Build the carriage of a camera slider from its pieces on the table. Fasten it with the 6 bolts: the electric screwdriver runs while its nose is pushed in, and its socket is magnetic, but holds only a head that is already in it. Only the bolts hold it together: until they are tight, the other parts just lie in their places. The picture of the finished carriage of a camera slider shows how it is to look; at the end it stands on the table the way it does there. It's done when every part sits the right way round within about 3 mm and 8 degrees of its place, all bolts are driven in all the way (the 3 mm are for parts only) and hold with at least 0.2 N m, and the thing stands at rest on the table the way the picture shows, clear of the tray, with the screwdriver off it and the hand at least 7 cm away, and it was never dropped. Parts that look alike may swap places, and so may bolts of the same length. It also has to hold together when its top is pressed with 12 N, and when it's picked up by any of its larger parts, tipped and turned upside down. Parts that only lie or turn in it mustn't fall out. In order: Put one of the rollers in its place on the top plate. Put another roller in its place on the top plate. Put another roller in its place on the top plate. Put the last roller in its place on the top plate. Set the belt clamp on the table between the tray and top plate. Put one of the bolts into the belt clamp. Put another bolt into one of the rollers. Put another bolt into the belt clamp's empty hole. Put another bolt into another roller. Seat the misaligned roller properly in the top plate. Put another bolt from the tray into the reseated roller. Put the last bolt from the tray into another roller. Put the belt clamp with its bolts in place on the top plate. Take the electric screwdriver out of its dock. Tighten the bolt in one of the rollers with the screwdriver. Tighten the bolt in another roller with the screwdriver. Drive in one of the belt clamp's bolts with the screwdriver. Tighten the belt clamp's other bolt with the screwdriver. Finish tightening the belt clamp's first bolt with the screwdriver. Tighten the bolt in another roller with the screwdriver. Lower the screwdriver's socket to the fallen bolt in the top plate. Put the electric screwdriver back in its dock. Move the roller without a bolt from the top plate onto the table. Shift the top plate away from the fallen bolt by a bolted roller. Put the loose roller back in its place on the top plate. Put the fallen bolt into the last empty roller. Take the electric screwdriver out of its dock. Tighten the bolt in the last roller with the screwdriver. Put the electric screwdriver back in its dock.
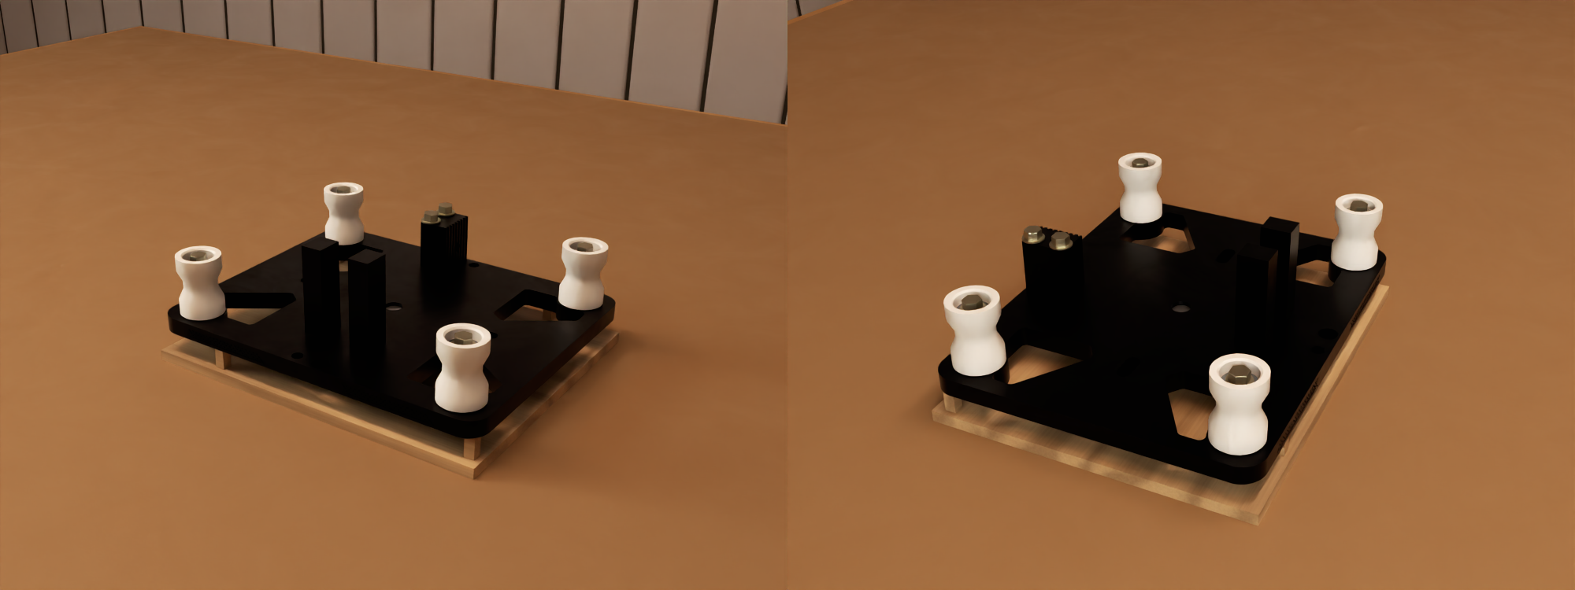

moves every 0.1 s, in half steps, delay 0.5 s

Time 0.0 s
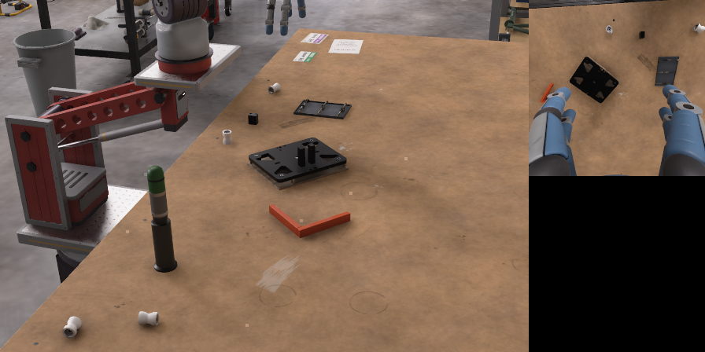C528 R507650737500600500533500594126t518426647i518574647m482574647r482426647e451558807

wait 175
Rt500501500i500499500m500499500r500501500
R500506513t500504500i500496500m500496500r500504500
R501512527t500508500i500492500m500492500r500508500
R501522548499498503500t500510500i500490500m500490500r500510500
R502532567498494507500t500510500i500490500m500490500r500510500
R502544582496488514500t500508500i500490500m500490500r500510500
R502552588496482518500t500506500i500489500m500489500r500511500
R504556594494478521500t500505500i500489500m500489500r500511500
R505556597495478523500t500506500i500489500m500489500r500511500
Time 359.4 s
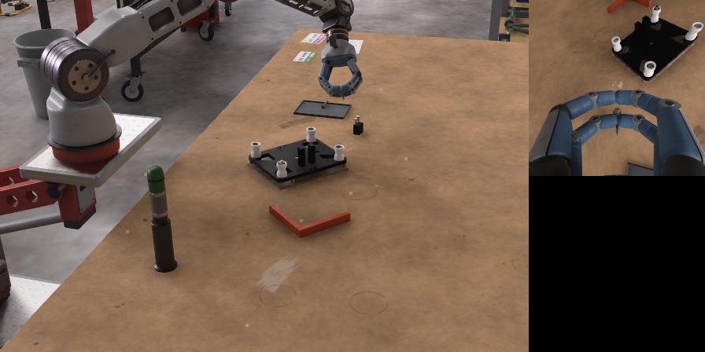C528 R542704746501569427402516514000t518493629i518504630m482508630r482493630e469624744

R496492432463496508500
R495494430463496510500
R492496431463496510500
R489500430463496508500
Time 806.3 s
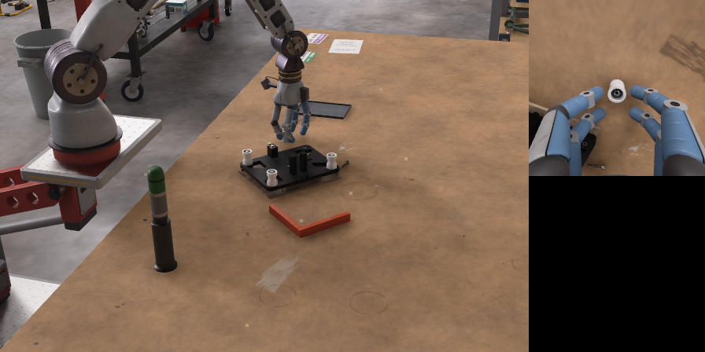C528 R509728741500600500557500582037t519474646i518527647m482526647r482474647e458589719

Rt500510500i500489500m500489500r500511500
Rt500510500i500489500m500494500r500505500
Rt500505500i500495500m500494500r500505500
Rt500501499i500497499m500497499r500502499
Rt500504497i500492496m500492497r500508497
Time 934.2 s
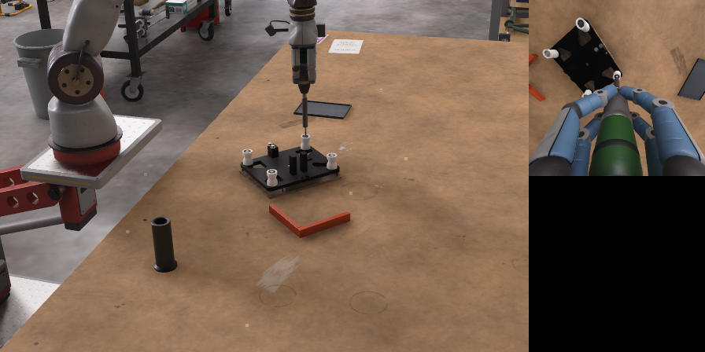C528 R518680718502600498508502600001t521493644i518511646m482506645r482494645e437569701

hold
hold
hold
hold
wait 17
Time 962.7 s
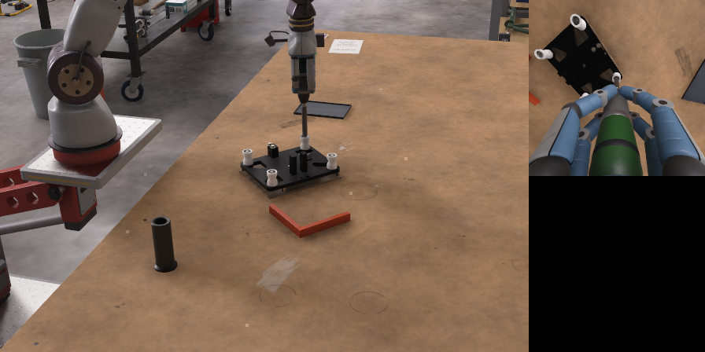C528 R517687718503600498508502600001t521494644i518511645m482506645r482494645e440570701

hold
hold
R498508501
hold
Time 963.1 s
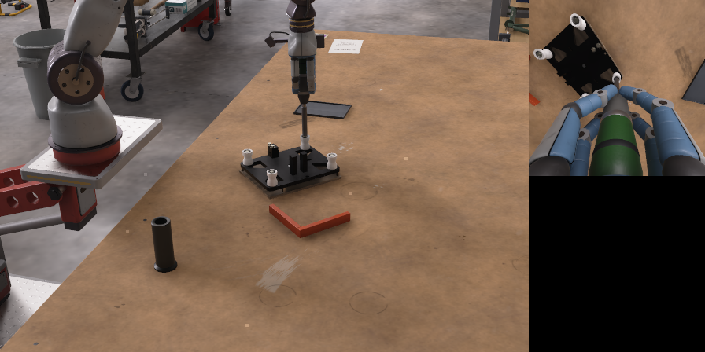C528 R517687718503600498508501600001t521494644i518511645m482506645r482494645e440571701

hold
R499506498
hold
hold
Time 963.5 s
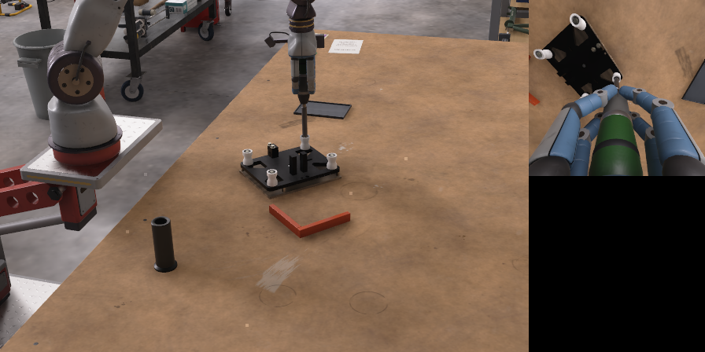C528 R517687718503600498508502600001t521494644i518511645m482506645r482494645e440571701

R500506500
hold
R500508500
hold
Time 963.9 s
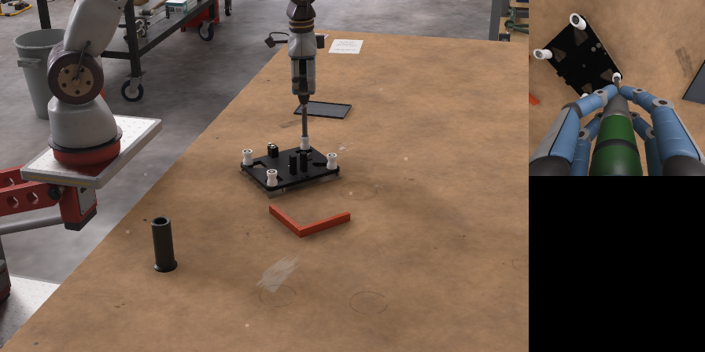C528 R517688718503600498508501600001t521494644i518511645m482506645r482494645e440571701

R498506501
R498506501
hold
hold
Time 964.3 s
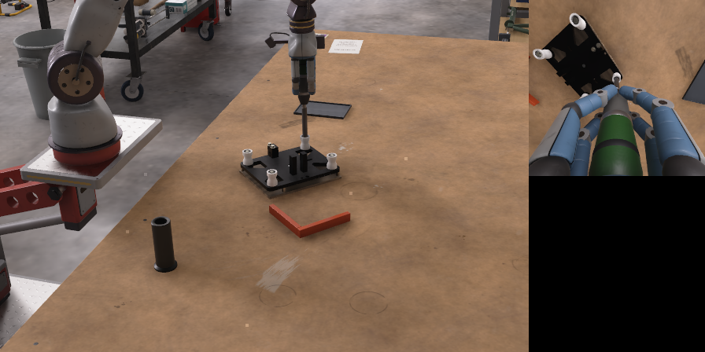C528 R517688718502600498508501600001t521494644i518511645m482506645r482494645e440571701

hold
hold
R501506502
hold
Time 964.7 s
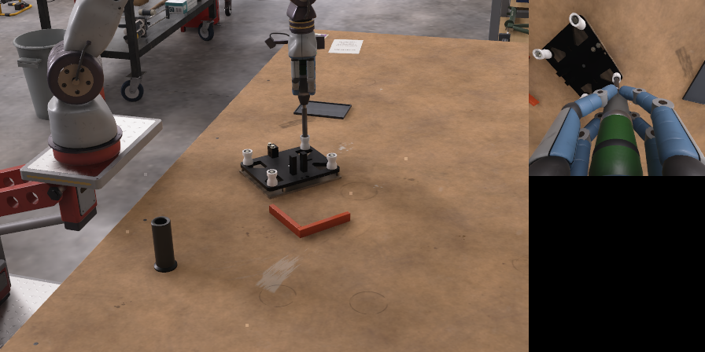C528 R517688718503600498508501600001t521494644i518511645m482506645r482494645e440571701

hold
R498506501
R498508501
hold
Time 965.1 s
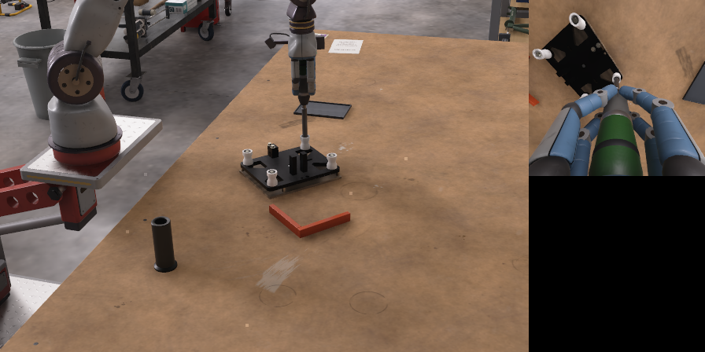C528 R517688718503600498508502600001t521494644i518511645m482506645r482494645e441571702

hold
hold
R497508499
hold
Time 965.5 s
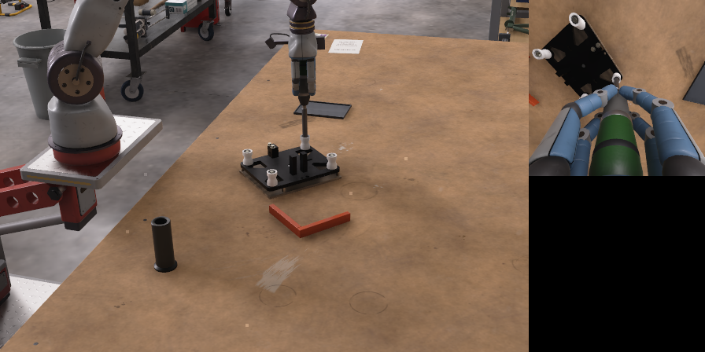C528 R517688718503600498508502600001t521494644i518511645m482506644r482494645e441571702

hold
R498506501
hold
R499508503
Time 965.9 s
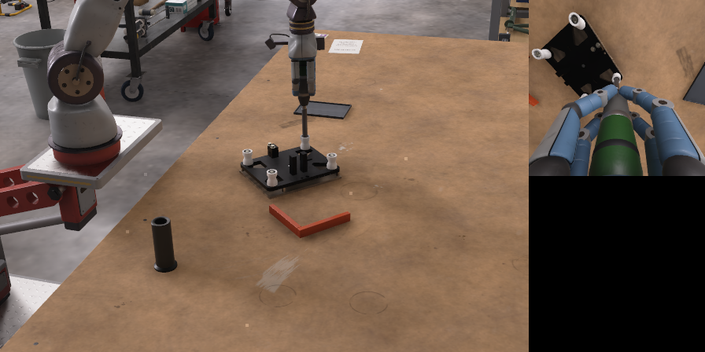C528 R517689718503600498508502600001t521494644i518511645m482506644r482494645e441571702

hold
hold
hold
hold
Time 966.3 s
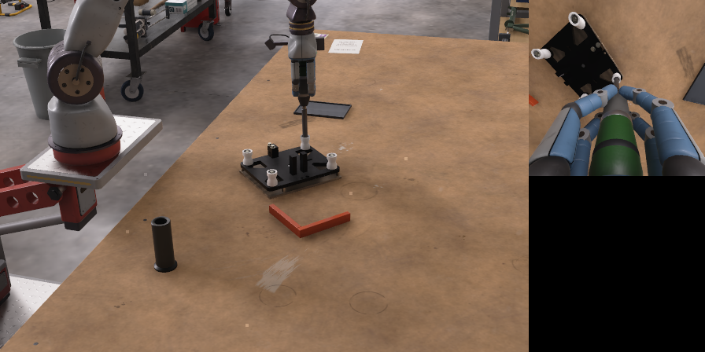C528 R517689718503600498508502600001t521494644i518511645m482506644r482494645e441571702

hold
R500504500
R500500500
R500496500
hold
R500500500
hold
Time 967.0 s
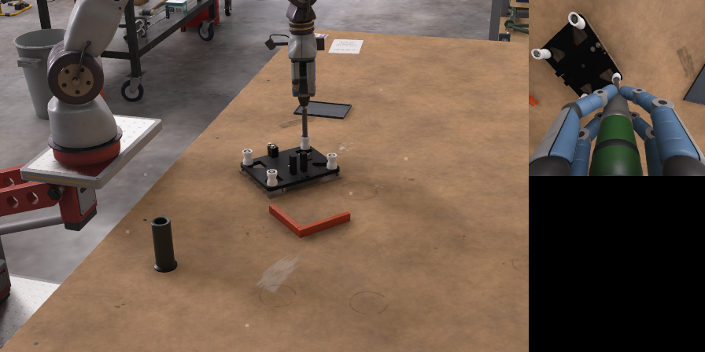C528 R517689718503600498508502600001t521494644i518511645m482505644r482494645e441571702

hold
hold
hold
hold
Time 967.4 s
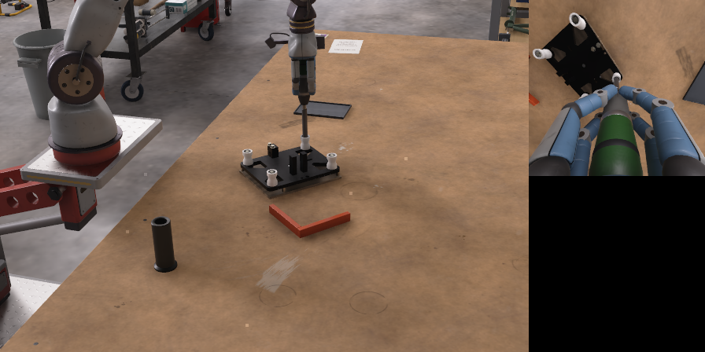C528 R517688718503600498508502600001t521494644i518511645m482505644r482494645e441571702

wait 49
R498500501
R497486499
R494470496
R481460475
R466466448
R452472426
R446478415
R444484409
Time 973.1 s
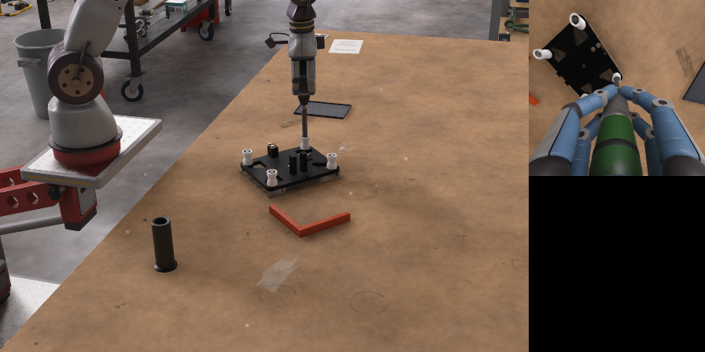C528 R517687718503600498508502600001t521494644i518511645m482506644r482494645e439570701

R444488409
R442490410
R443488412
R443488407
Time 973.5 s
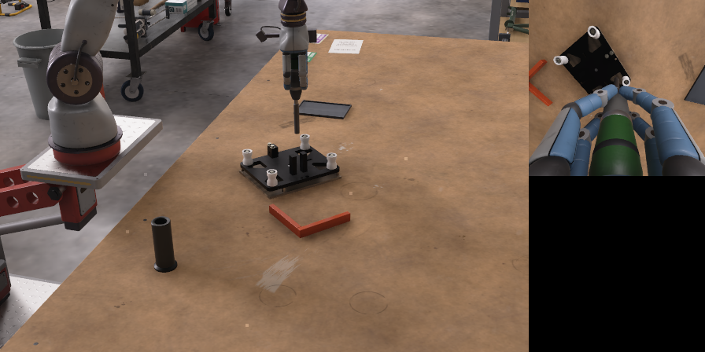C528 R509680707502600499508501600001t521494644i518511645m482505644r482494645e429564695

R444488403
R443488401501502502500
R443486405
R441488408
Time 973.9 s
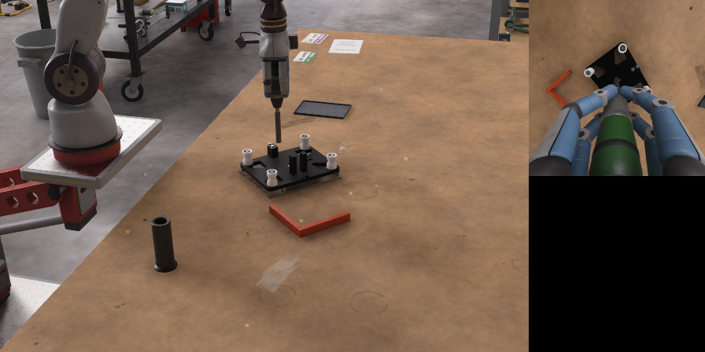C528 R497678688503600499508501600001t521494644i518511645m482505644r482494645e418560688

R441490406
R445490405
R445490407
R445492411
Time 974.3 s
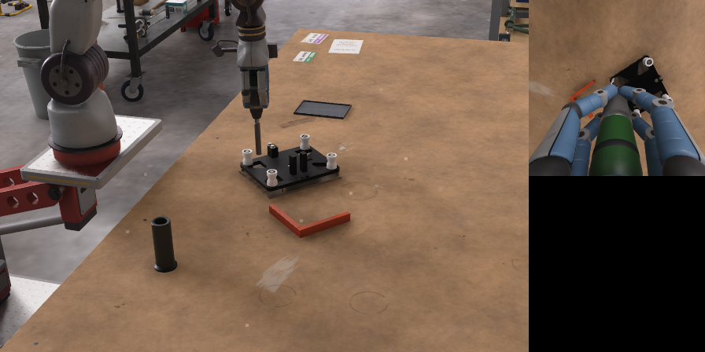C528 R486676668502600500509500600001t521494644i518511645m482505644r482494645e409557683

R443494412
R441492412
R440488410
R442484410501500502500
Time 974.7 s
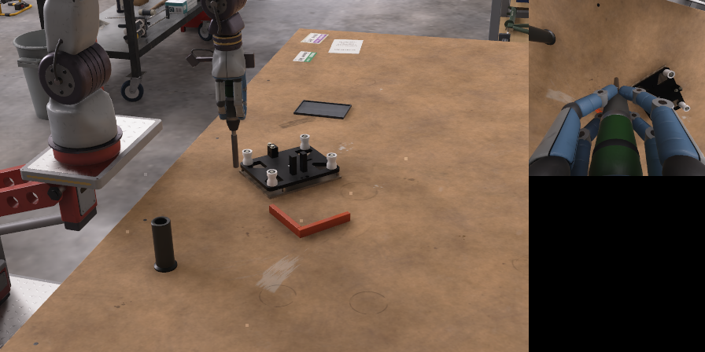C528 R474674649502600500509500600001t521494644i518511645m482505644r482494645e402556680

R444486409
R445488413
R447492419
R454492425
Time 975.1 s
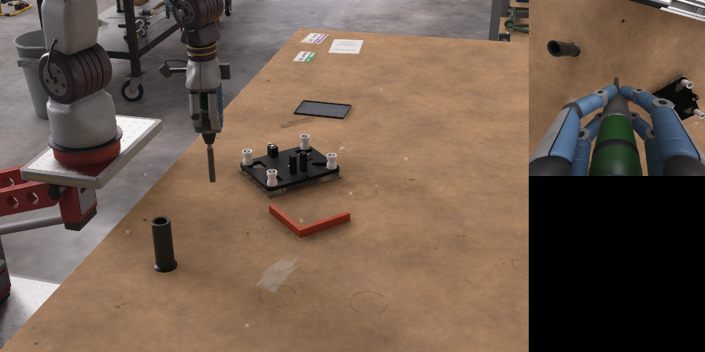C528 R461673630502600500509500600001t521494644i518511645m482505644r482494645e399556678

R460494431
R471500446
R478508461
R489508479
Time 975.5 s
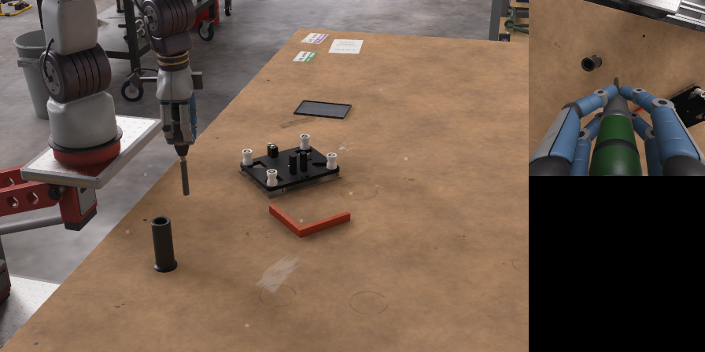C528 R449670613502600501509499600001t521494644i518511645m482505644r482494645e398557672

hold
hold
R502498499
hold
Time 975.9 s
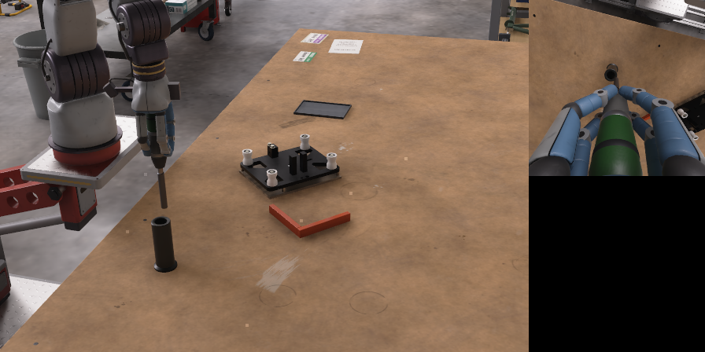C528 R442670600501600501509499600001t521494644i518511645m482505644r482494645e399558667

hold
hold
hold
hold
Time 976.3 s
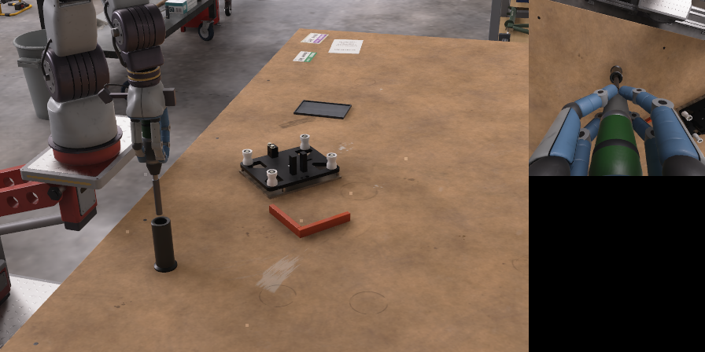C528 R441671598501600500509500600001t521494644i518511645m482505644r482494645e399558666

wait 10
R500506500
R501520502
R503538503
R503550501
R500558500
R497562499
R499560498
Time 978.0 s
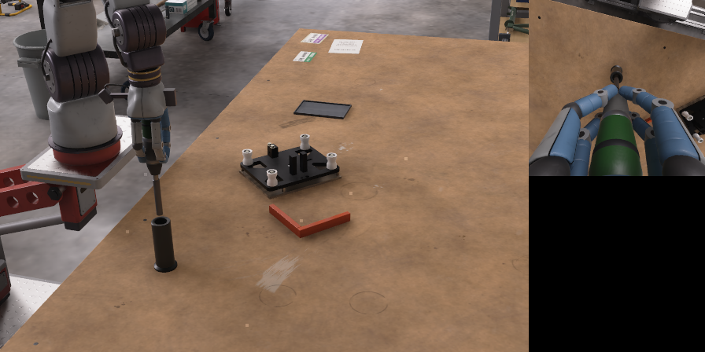C528 R441672598501600500509500600001t521494644i518511645m482505644r482494645e400558665

R500554500
R502542499
R502532499
R500520500
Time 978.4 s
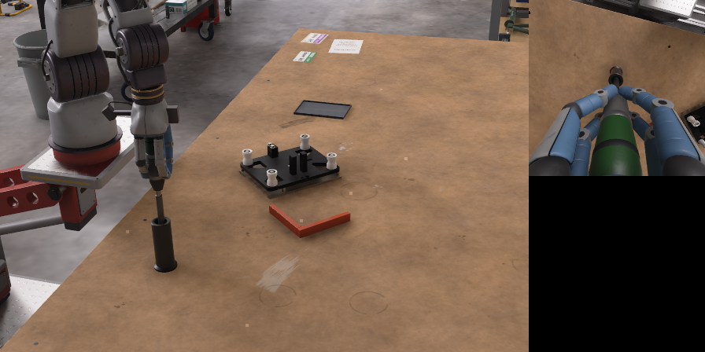C528 R441683598501600500509500600001t521494644i518511645m482505644r482494645e404561659

R500508500
hold
hold
hold
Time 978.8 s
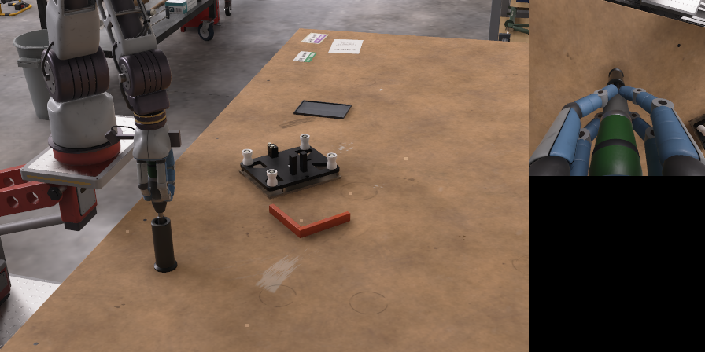C528 R442694598501600500509500600000t521494644i518511645m482505644r482494645e407563653

hold
hold
hold
hold
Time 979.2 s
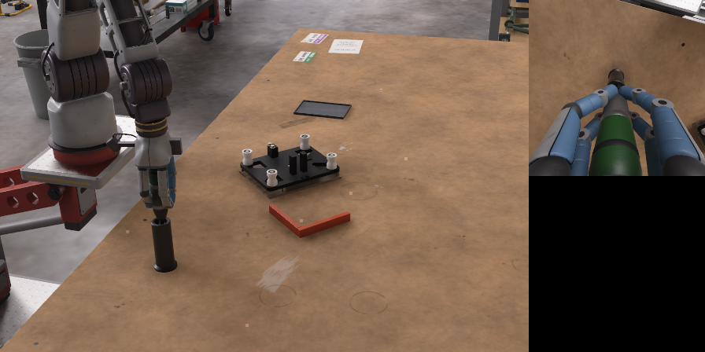C528 R442696598501600500509500600000t521494644i518511645m482505644r482494645e408564652

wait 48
R498500501
R496502501
hold
R498500501
R498500501
R498502501
R500502500
R502502499
R501502497
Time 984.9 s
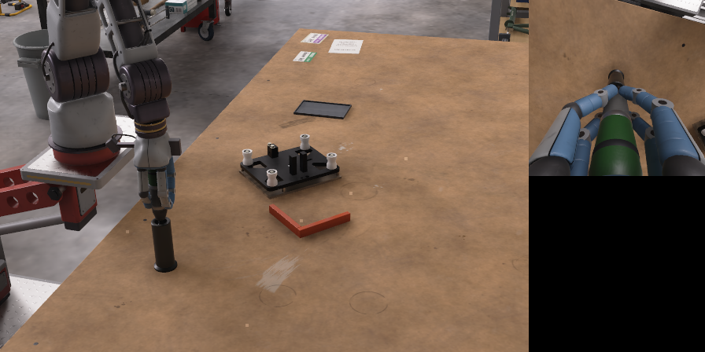C528 R441697598501600500509500600000t521494644i518511645m482505644r482494645e408564652

R500502500
R500502500
R500502500
R500504500
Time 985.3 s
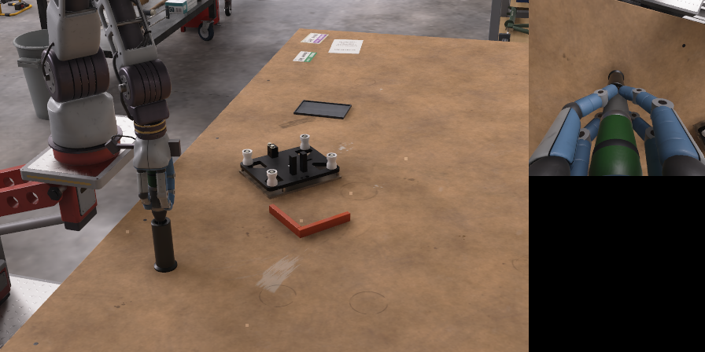C528 R441698598501600500509500600000t521494644i518511645m482505644r482494645e408564651

R500504500
R500504500
R500504500
R500504500
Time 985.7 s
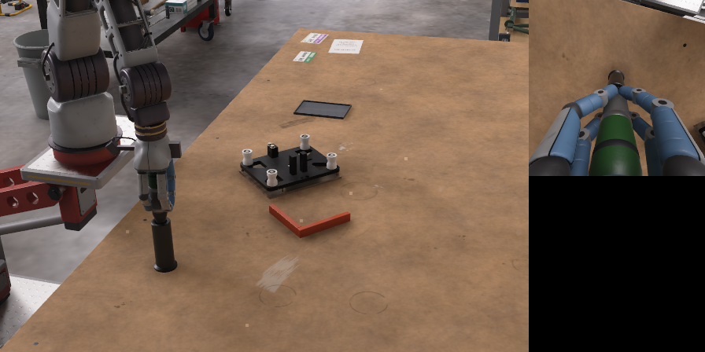C528 R441698598501600500509500600000t521494644i518511645m482505644r482494645e408564651

R500504500
hold
R498502501
R498502501
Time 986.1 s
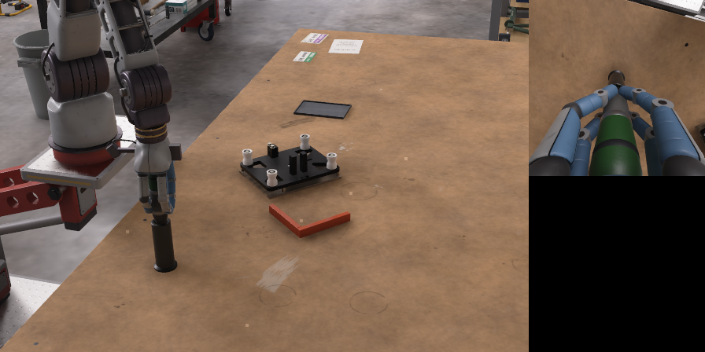C528 R441700598501600500509500600000t521494644i518511645m482505644r482494645e409565650

R500502500
hold
hold
hold
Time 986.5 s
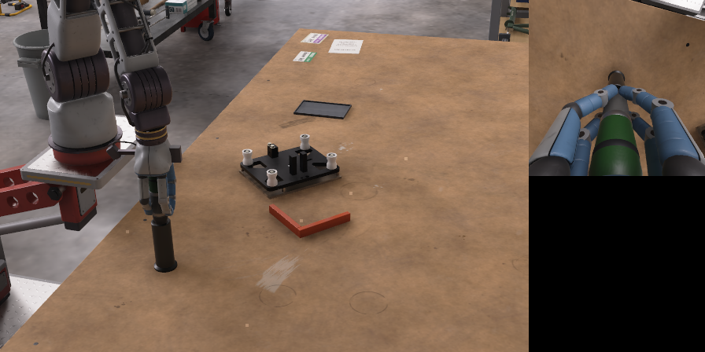C528 R441701598501600500509500600000t521494644i518511645m482505644r482494645e409565649

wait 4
R500502500t498517490i500469481m500475483r500529480
Rt498502496i500486491m500491493r500512491
Rt498481502i500512500m500517501r500484500
Rt498475502i500525501m500530502r500471501
Rt498472503i500528502m500534503r500467502
R499504496t497473502m500523502r500469501
Rt498490500i500508500m500509500r500489500
Rt499499500i500501500m500501500r500499500
R501498502r500504500
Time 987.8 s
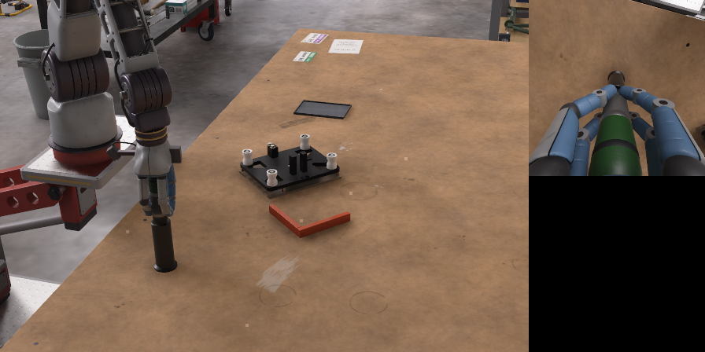C528 R441701598501600500509499600008t521489643i518513644m482510644r482491645e409565649

R501484502m500499500
R501466502i500499500
R500442500
R500426500
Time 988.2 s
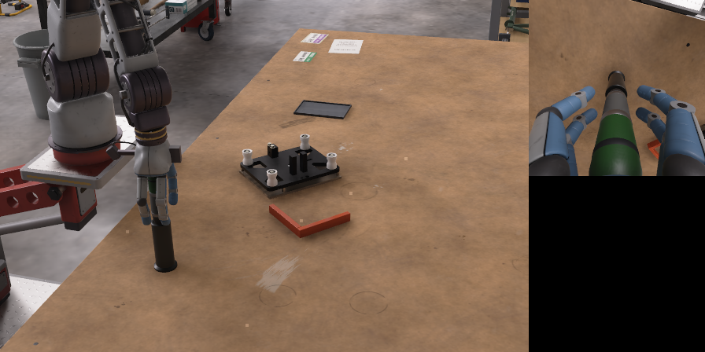C528 R441701598501600500509500600061t518461646i518537647m482537646r482460646e409565649

R497414499
R497414499
R499422496
R499436498
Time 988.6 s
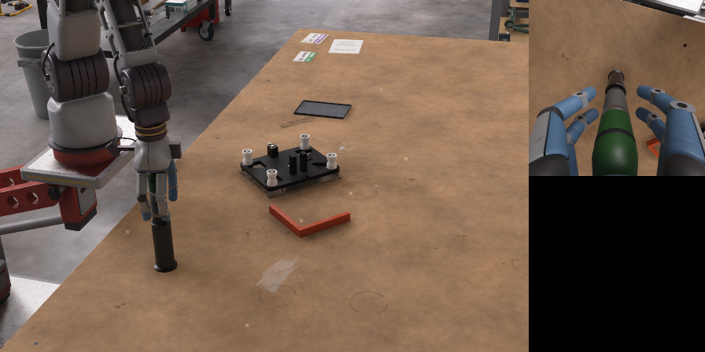C528 R441696598501600500509500600056t518464646i518536647m482537646r482463646e407563654

R499448498
R500462500
R502480499
hold
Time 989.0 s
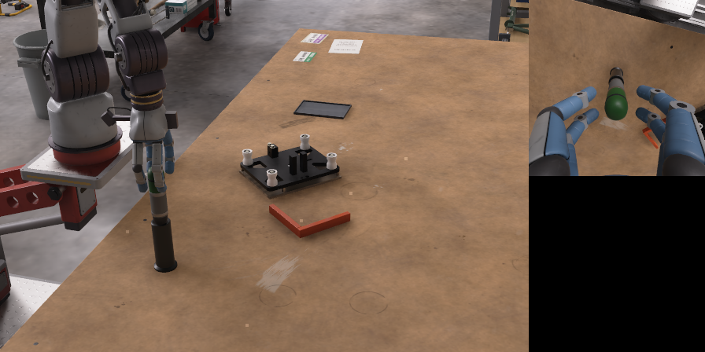C528 R441679598501600500509500600056t518464646i518536647m482537646r482464646e401559663

hold
hold
hold
hold
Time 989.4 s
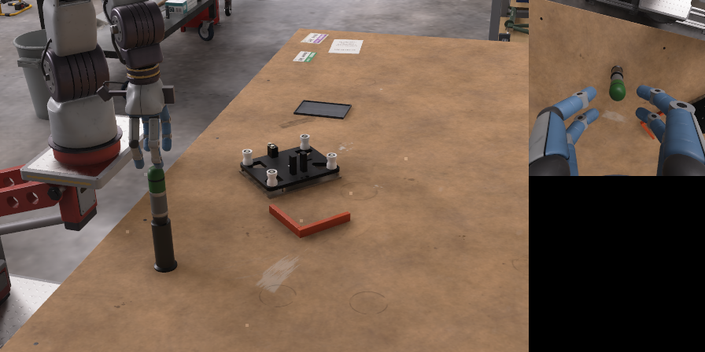C528 R441669598501600500509500600056t518464646i518536647m482537646r482464646e398558667

hold
hold
hold
hold
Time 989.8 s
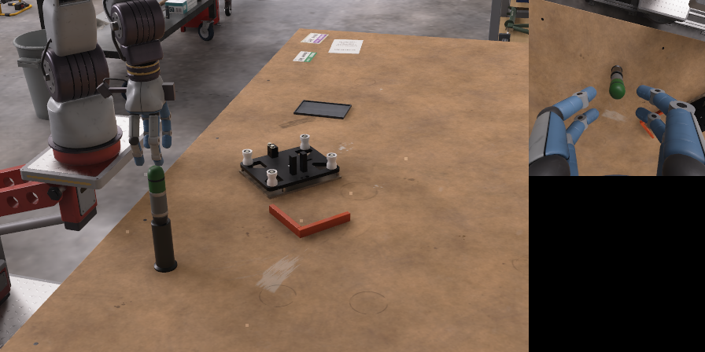C528 R441669598501600500509500600056t518464646i518536647m482537646r482464646e398558667

hold
hold
hold
hold
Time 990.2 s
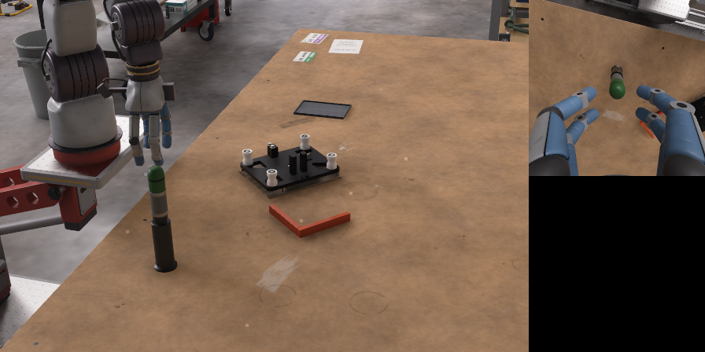C528 R441669598501600500509500600056t518464646i518536647m482537646r482464646e398558667

hold
hold
hold
hold
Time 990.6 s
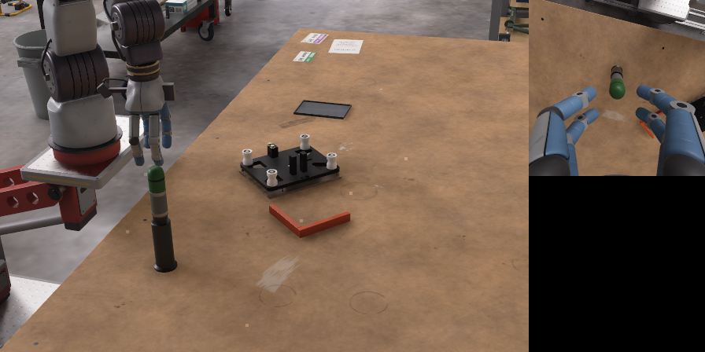C528 R441669598501600500509500600056t518464646i518536647m482537646r482464646e398558667

done
